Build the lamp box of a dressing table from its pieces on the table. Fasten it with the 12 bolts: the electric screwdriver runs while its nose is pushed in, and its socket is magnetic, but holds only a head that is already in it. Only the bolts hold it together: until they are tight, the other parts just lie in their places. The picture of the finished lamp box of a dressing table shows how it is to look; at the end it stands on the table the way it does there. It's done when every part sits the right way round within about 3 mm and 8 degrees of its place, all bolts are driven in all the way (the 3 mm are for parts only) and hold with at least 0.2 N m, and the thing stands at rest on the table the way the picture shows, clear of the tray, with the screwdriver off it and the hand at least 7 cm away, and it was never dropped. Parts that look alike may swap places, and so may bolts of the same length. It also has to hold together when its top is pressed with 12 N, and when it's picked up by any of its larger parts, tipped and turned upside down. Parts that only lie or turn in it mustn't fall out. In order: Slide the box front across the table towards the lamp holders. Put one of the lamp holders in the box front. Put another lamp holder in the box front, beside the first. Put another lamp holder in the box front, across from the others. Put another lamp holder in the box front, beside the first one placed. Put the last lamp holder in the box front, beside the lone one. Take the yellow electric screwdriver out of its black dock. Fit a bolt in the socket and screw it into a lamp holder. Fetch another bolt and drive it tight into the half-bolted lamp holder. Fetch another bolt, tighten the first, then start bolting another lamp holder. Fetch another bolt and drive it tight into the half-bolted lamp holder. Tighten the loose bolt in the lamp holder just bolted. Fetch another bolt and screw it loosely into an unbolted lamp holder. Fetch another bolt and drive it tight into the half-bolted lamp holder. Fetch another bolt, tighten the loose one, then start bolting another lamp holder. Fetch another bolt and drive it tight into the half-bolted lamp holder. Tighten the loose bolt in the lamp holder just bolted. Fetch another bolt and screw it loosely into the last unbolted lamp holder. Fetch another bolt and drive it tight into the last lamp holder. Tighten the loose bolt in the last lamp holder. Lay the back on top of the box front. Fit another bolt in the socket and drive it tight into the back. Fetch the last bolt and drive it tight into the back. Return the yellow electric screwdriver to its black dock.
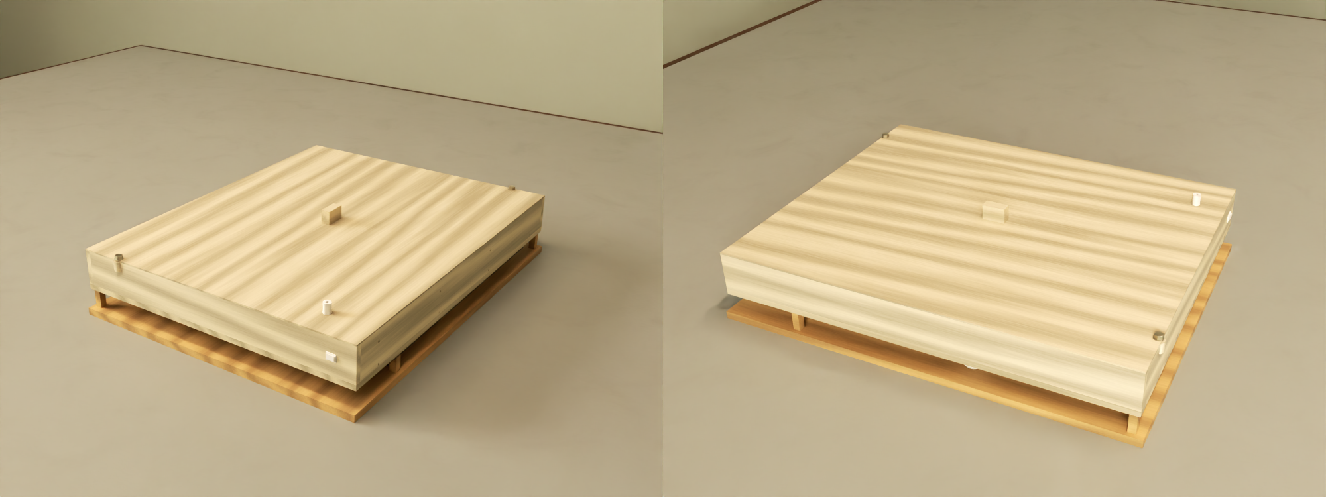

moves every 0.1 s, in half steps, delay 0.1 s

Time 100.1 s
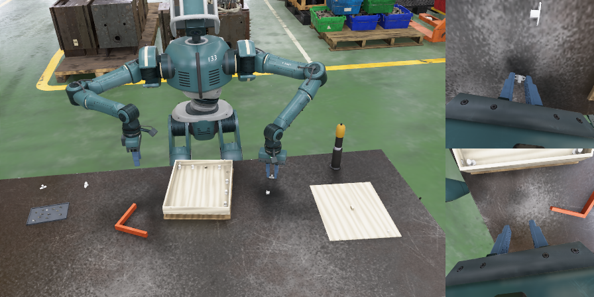C533 R410718576497600500509501400039e350662620 L547752588501600501404501527021e592656630

L500506500
L500506500
L500506500
L502506501
L500500500
hold
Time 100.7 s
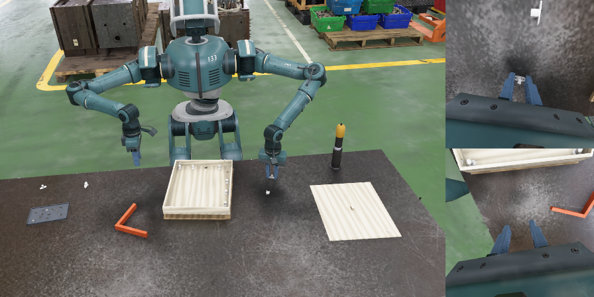C533 R410718576497600500509501400039e350662620 L547753588501600501404501527021e592656629

hold
hold
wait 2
L500500500500500500479
hold
hold
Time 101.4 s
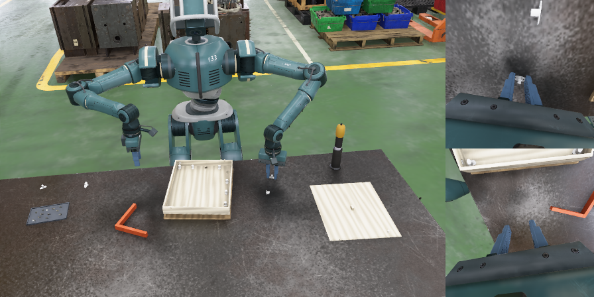C533 R410718576497600500509501400039e350662620 L547753588501600501404501527016e592656629

hold
hold
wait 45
R493502501500502500496 L502492501
R477504501500506500500 L501478503e511502517
R455506504500512500496 L499454502
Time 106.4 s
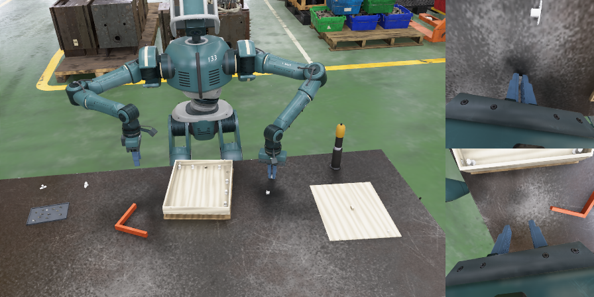C533 R409718576497600501508501400035e349662620 L547752588501600501404501527006e592656630

R428508508500520500500 L497428501500502500500
R410510509500526500496 L486420502500510500500
R401512507500528500500 L469436504500524500500
R399512504500528500496 L449458503500540500500
R396512505500528500500 L430478504500556500500
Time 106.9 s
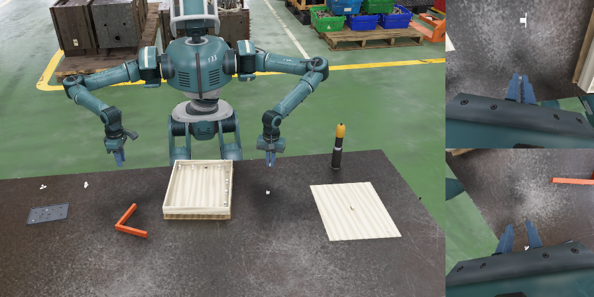C533 R390720577498600501489501401027e342660634 L544736588501600500407501536006e595652634

R397510507499528502500 L420490506503564499500
R398510510499528502500 L417494509502568501500
R398510510500528500500 L416494506499568502500
R400510511500528500500 L416496506500568500500e445492442
R401512509500528500503 L415496508500568500500
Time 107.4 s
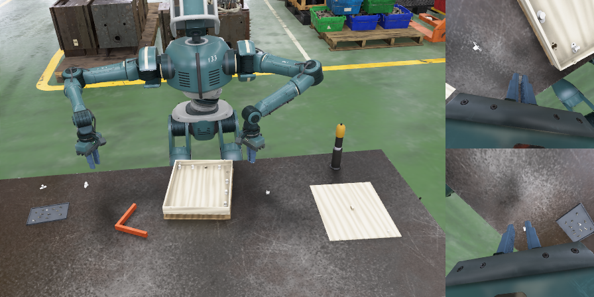C533 R362723579498600502463501407023e337657649 L522732589501600500442501582006e585650620

R401514505499528502500 L415496508500568500500
R401514505499528502496 L422502507499562502500
R399512508500526500500 L436512505499550502500
R398510510500528500500 L457520505502534501500
R400510511499528502500 L478520502500518500500
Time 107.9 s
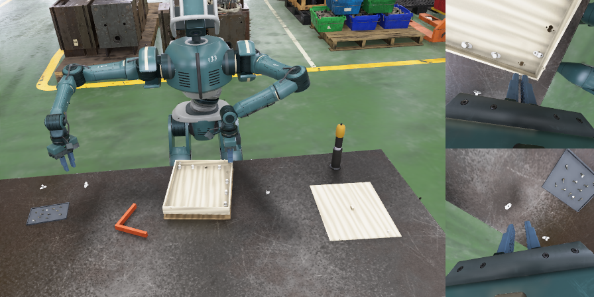C533 R334727581498600502441501420022e336656654 L501733591501600499497501600006e569650607

R401510509499528502500 L493516501
R399510508499528502500
R407518506500526500503
R427530505500520500500 L501500498
R453536505499514502496e507510470
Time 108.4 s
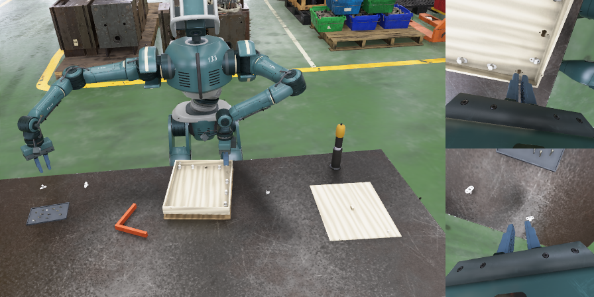C533 R307730583499600502422501438025e337658649 L498736591501600499505501600006e566652605

R476536503
R493528501
hold
R500502500
hold
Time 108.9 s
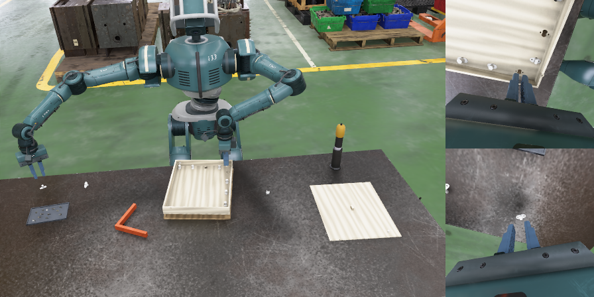C533 R301738584499600502418500443021e338660644 L498736591501600499505501600006e565652605

hold
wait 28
L502504501
L502512501
L504524500
L504536497
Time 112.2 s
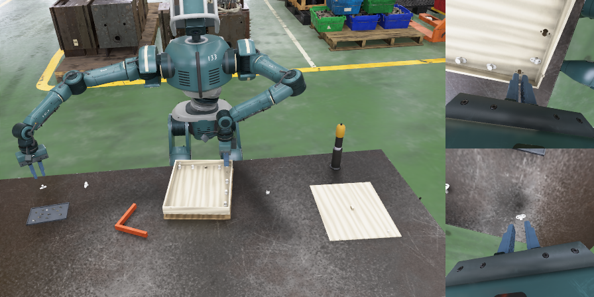C533 R301738584499600502418500443021e338660644 L498738591501600499505501600006e565652605

L504536497
L503530499
L502520501
L502512501
hold
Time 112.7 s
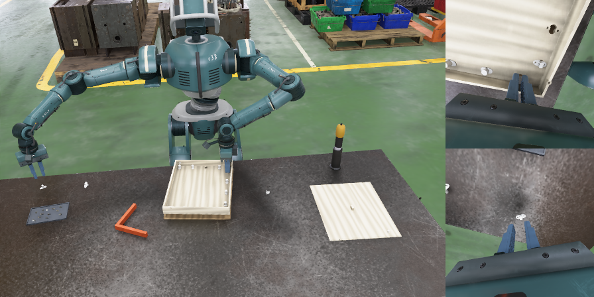C533 R301738584499600502418500443021e338660644 L499745591501600499505501600006e565657605

hold
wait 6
L502502501
L502504501
L500504500
L500504500
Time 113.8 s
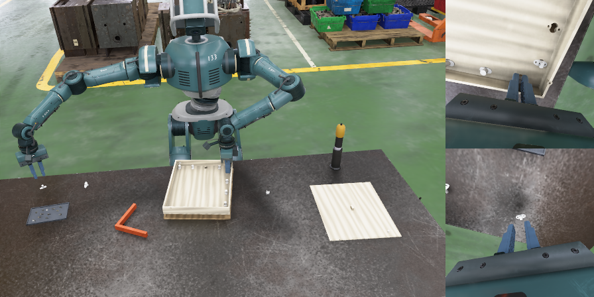C533 R301738584499600502418500443021e338660644 L499746591501600499505501600006e565658605

L500506500
L500500500
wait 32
L500498500
L499496502
hold
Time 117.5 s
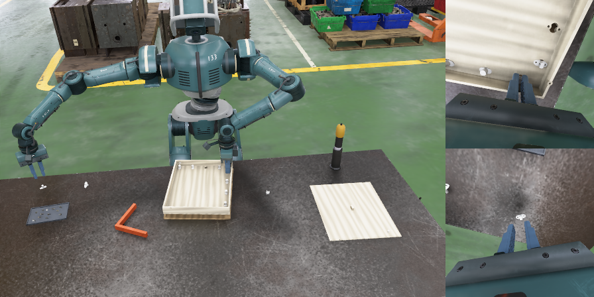C533 R301738584499600502418500443021e338660644 L499746591501600499505501600006e565658605

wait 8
L500502500
L500506500
L500510500
L500500500
hold
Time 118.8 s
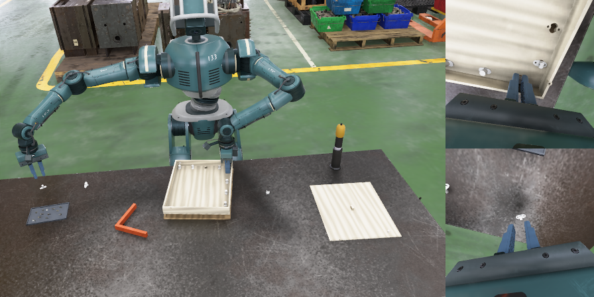C533 R301738584499600502418500443021e338660644 L499746591501600499505501600006e565658605

hold
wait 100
R500500500500498500500 L500500500500500500515
R500500500500490500500 L500500500500500500508
R500500500500480500500
R498500499500464500500
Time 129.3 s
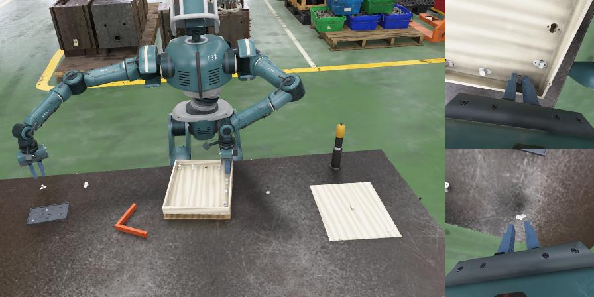C533 R301738584499600502420500440021e338660644 L499746591501600499505501600014e565658605

R498500499500448500500 L498496499
R500500500500440500500 L497480501
R502500501500438500500 L499464502
R500500500500438500500 L502454501
R500500500500436500500 L500454500
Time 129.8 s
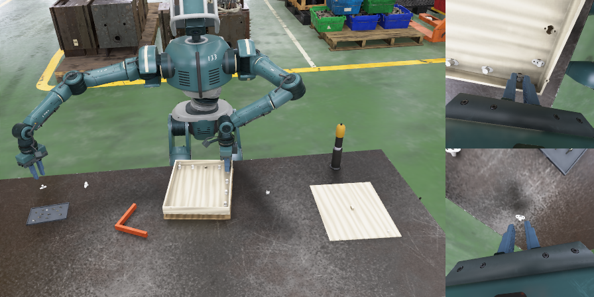C533 R301738584498600501456500410021e338660644 L499742591501600499505501600014e566656605

R500500500500436500500 L497468501
R499500502500438500500 L500484500
R500502500500438500500
R500502500500438500500
R500500500500438500500
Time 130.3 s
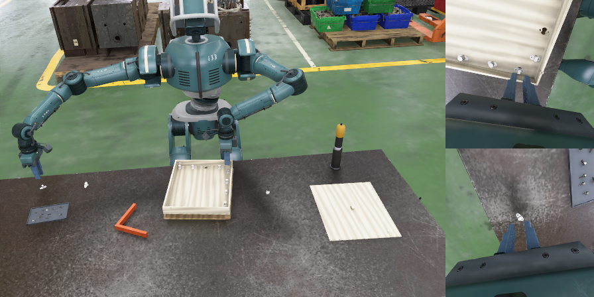C533 R300738584498600499513500401021e338661644 L499735591501600499505501600014e567652606

R500498500500442500500
R500500500500456500500
R500502500500472500500
R501500498500486500500
hold
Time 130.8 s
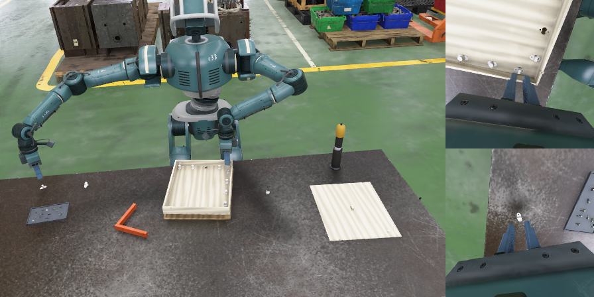C533 R300738584498600498556500417021e338661644 L499735591501600499505501600014e567652606

hold
hold
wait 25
R500506500
R498514499
R497528501500502500500
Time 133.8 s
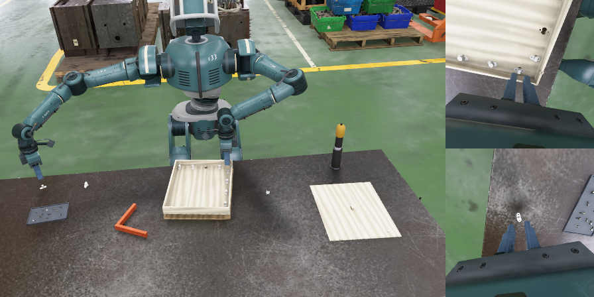C533 R300739584498600498557500418021e338661644 L499735591501600499505501600014e567652606

R496544500500504500500
R496550500500504500500
R496544500
R497532501
R500522500
